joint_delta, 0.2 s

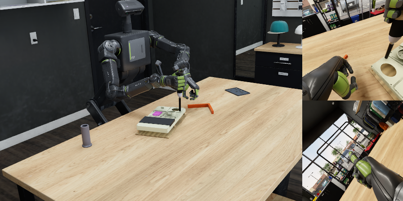R joints 34 25 -20 89 -17 -25 135, 698 -240 238, 80 59 8, 59 -81 9, 0, tips 66 95 80, 22 34 71, 5 29 65, -11 28 64, -28 40 72. L joints 78 -4 -86 56 50 -60 84, 612 -139 64, -3 -36 -93, -99 -14 8, 2, tips 18 -35 106, 18 -59 108, 7 -44 74, -10 -40 66, -21 -39 59. Torso joints 335. Base. Camera 1712 -1724 731, -62 71 -32, 76 64 -6

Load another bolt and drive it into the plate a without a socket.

R493490508494490509505500t499500500i500503495m500505494r499502496l500500499 L500499500498500500499499t500500500i500500500m500500500r500500500l500500500
